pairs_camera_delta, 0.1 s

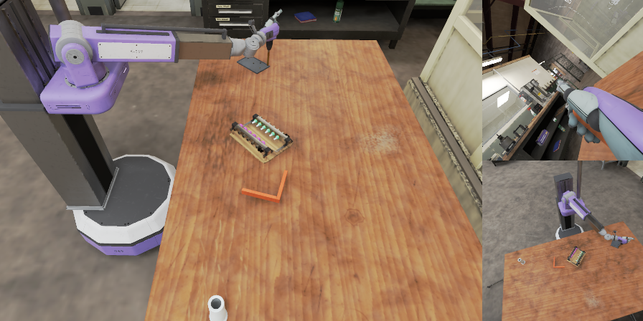R 132 -666 1490, -8 -77 63, 99 -11 0, 0, tips 66 95 80, 22 32 68, 5 31 69, -11 30 69, -28 37 72. Base. Camera 1655, 0 -66 -75

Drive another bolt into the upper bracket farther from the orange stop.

position x=+0 y=+0 z=+0 rotation rx=-0.2 ry=+0.3 rz=-0.5 thumb thumb_x=-1 thumb_y=+1 thumb_z=+0 index index_x=+0 index_y=+1 index_z=-6 middle middle_x=+0 middle_y=+1 middle_z=-7 ring ring_x=+0 ring_y=+1 ring_z=-5 little little_x=+0 little_y=+0 little_z=-2 | base forward=+0 left=+0 turn_left=+0.0
